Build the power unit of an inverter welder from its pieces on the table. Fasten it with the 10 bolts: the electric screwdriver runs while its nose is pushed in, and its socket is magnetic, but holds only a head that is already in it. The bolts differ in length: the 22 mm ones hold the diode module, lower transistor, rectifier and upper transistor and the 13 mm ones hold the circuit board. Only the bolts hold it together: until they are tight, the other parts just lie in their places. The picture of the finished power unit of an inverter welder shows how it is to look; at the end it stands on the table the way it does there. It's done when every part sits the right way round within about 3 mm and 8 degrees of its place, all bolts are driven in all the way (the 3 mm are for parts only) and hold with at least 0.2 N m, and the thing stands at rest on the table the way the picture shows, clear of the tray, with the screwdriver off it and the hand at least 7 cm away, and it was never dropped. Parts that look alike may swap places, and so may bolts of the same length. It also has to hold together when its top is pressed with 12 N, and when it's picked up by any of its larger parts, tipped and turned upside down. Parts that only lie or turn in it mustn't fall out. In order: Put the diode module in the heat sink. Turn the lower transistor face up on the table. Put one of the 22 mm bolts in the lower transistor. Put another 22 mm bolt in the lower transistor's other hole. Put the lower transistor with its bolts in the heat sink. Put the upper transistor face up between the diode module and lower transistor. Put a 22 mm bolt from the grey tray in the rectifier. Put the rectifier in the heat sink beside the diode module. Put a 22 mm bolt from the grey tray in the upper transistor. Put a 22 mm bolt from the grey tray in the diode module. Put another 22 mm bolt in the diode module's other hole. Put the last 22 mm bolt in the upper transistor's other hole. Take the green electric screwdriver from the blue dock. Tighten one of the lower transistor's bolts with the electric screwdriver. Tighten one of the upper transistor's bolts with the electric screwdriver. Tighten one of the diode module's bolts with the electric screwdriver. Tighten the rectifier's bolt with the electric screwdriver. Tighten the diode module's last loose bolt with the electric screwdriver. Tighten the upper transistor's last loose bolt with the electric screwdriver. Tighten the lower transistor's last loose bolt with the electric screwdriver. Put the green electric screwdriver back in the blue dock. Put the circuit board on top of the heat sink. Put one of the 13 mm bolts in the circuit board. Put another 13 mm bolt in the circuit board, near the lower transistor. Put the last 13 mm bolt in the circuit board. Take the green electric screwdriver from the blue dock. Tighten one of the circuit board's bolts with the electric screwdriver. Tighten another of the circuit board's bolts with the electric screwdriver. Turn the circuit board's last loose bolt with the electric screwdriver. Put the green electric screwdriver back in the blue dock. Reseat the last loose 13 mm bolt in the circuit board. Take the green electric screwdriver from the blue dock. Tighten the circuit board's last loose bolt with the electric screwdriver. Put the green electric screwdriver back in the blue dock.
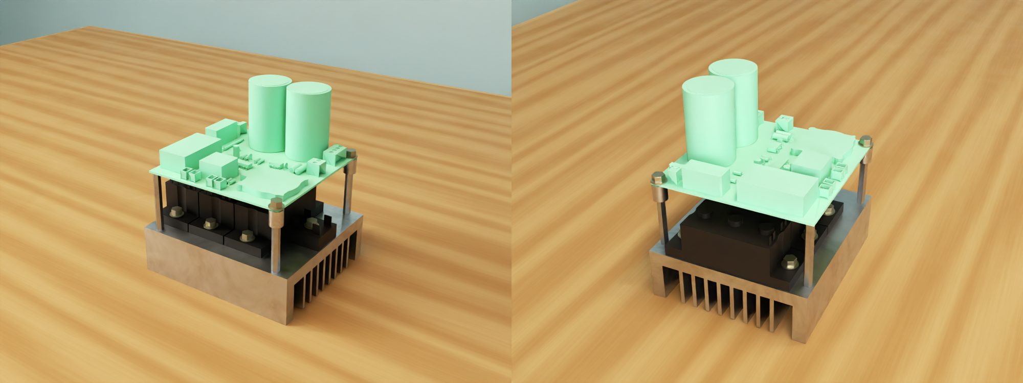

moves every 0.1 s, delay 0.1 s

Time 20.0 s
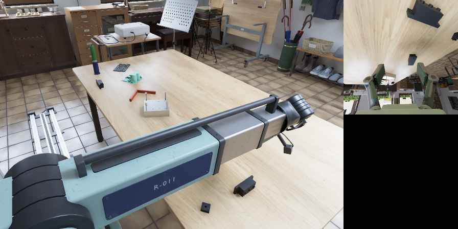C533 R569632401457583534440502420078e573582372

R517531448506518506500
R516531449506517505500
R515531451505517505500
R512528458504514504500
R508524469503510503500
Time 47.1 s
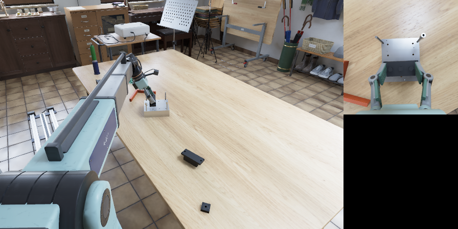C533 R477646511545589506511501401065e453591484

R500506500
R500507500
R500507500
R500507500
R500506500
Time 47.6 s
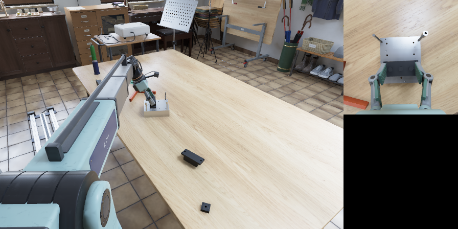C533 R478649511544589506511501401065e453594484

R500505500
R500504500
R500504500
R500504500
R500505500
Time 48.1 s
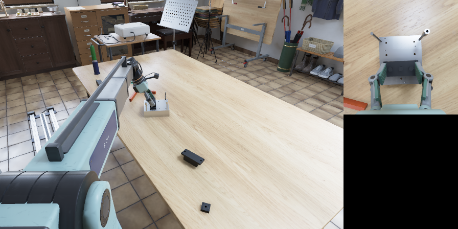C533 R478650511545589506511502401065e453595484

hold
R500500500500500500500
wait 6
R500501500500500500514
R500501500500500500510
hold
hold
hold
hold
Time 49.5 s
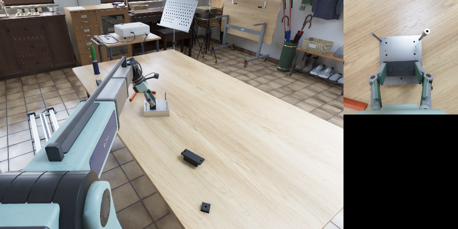C533 R477650511545589506511502401065e453595484

hold
hold
hold
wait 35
R500495501
R501484501
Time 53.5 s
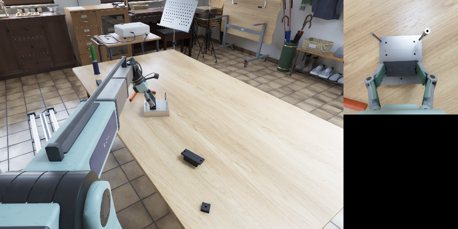C533 R477651511545589506511502401075e453596484

R500473501500500501500
R499465499500500505500
R498465498499500509500
R498470498498500514500
R499478500498500516505
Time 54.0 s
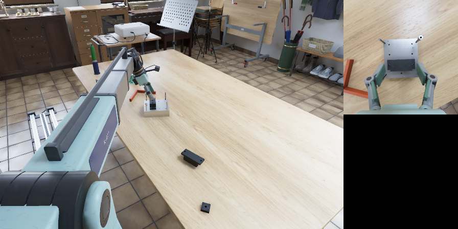C533 R477639511539592506511502401075e455586484

R500485501498500515500
R499491501499500511500
R499495500500500506496
hold
R500500500
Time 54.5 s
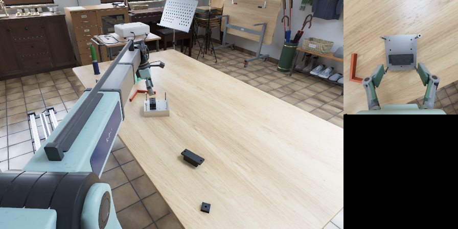C533 R476633511523597505511502401081e463577485

hold
hold
hold
hold
hold
hold
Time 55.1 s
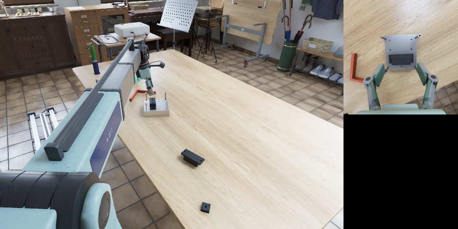C533 R476633511523597505511502401078e463577485

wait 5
B500504500
B500513500
B500525500
B500536500
B501546499
B501555499
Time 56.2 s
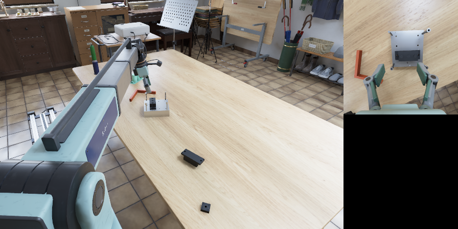C533 R471633519523597505511503401078e458577492

B500561499
B501565500
B501567499
B500567499
B501564499
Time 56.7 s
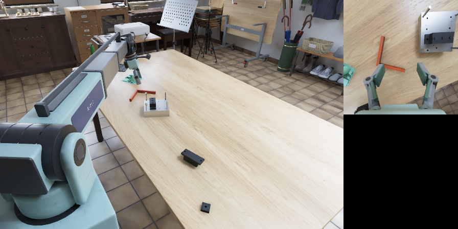C533 R455634546523597505510502401077e441577520

B501558500
B500551500
B500543500
B501533499
B501522499
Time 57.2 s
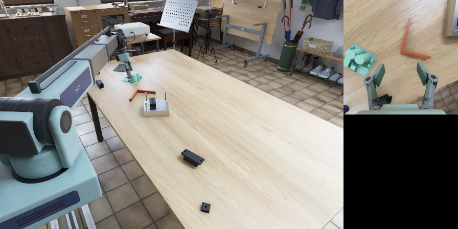C533 R438633571523597505510502401078e425577545

B500510500
hold
hold
hold
hold
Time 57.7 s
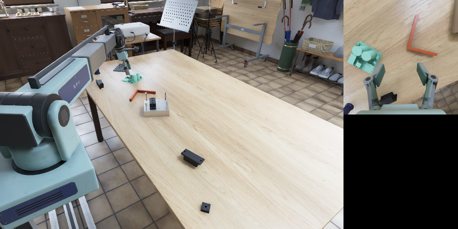C533 R436633576523597505510502401078e422577550

hold
hold
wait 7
R496501502500499502500
R488504505499497506500
R479507509498495512500
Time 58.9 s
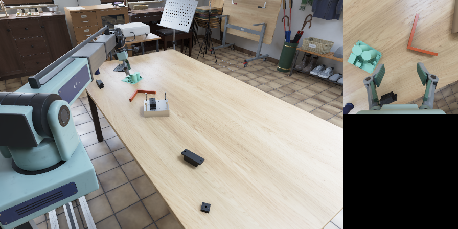C533 R435634576522597505511503401078e422577550

R472510512497493517500
R467512513497492520500
R464513514496491521500
R463513514496491521500
R464512515495491521500
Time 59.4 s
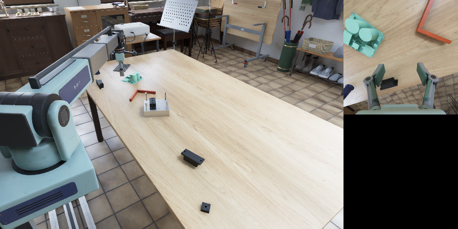C533 R422638581497600502520502402078e424579556

R465512514494491521500
R465512514494491521500
R464512513493491520500
R464511513493491520500
R465511513492491520500
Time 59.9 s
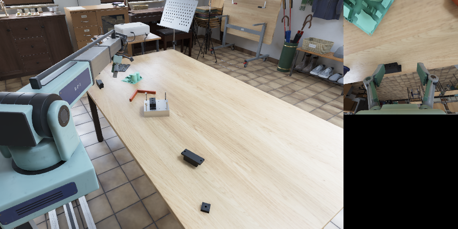C533 R407643587468594491533502405078e425586567

R466512513492491520500
R466512513491491520500
R467511512491492519500
R471510510492493516500
R479511507494495512500
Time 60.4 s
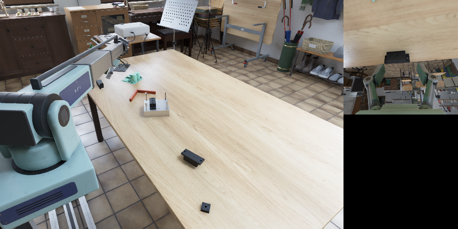C533 R393647592446580475544502410078e424597582

R487509505496497507500
hold
R498503501
hold
hold
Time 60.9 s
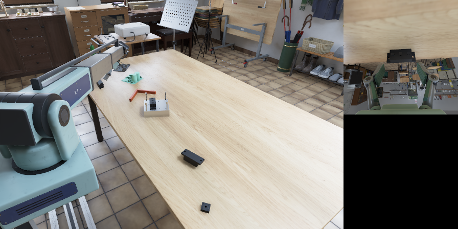C533 R388649594440574469547501412078e422604588

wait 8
R499502499499499502500
R497504498498498504500
R496508498496498507500
R494512497495498509500
R494515497494499510500
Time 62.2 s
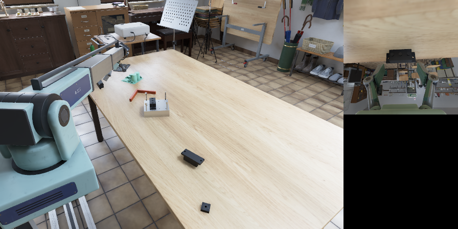C533 R388651593438571467548502412078e423607589

R494517496494499510500
R495517497495500509500
R496514497496500508500
R497509499497500506500
R498505499
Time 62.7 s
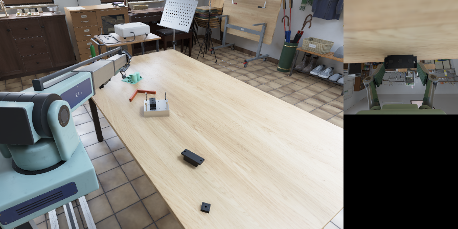C533 R386657592430560461549502413078e425618591

hold
hold
hold
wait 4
R499502500
R499505499500501500500
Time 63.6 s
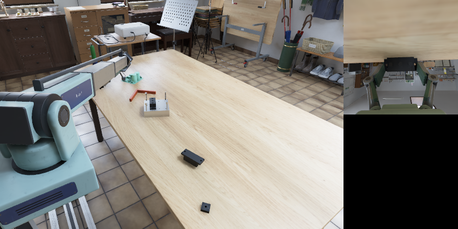C533 R385658592428557460549502413078e426621592

R498507499
R498507498
R498505499
R499503499500500500460
R500501500500500500460
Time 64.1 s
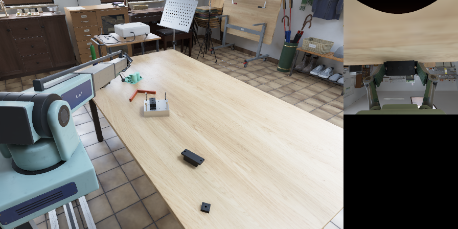C533 R384660591427557461548502412078e425623591

R500500500500500500460
R500500500500500500460
R500500500500500500490
R500500500500500500490
R500500500500500500490
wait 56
R500491500500500499500
R501479500501500498500
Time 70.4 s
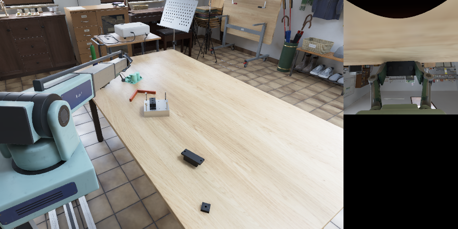C533 R384661591427557461548502413065e425623591

R503470498504498494500
R506470494507496489500
R507477492510494484500
R508483491512493482500
R508489491512492482500
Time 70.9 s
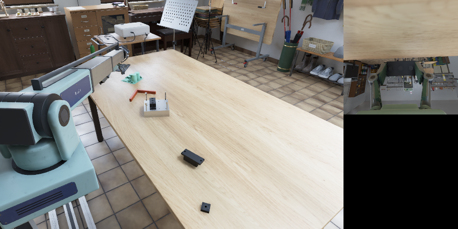C533 R386650589438569463553502415065e422609588

R507493492513492482500
R507496493513493482500
R507497493514493482500
R507497493514493483500
R506499493514492483500
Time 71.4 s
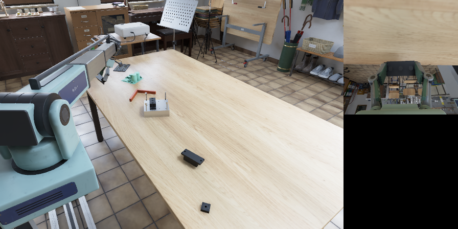C533 R389648586462588473562502422065e413596580

R505500493514492484500
R506500494515493484500
R507500494516493484500
R506500494516493484500
R506500494516493485500
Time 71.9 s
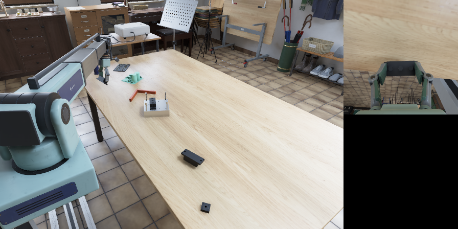C533 R392649583487599490571502429065e402591567

R506500494516493485500
R505500494517493486500
R506501494517493486500
R506501494518493486500
R506502493518493486500
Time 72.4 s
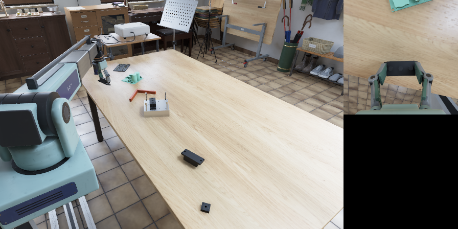C533 R395650581508599513578502437065e394590552

R507503493518492487500
R508504493518492488500
R507507493518493488500
R506510493517494489500
R505513493514495491500
